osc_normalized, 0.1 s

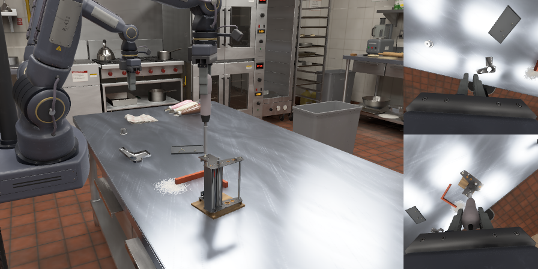R 476 -281 360, 0 0 -100, -63 -78 0, 35. L 434 327 276, 0 -1 -100, 17 -99 1, 10. Base. Camera 33 -1149 529, 42 86 -30, 89 -45 0

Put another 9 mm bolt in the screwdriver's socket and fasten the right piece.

[0.000, 0.000, 0.000, 0.000, 0.000, 0.000, 1.00, 0.000, 0.000, 0.000, 0.000, 0.000, 0.000, 0.81, 0.000, 0.000, 0.000]
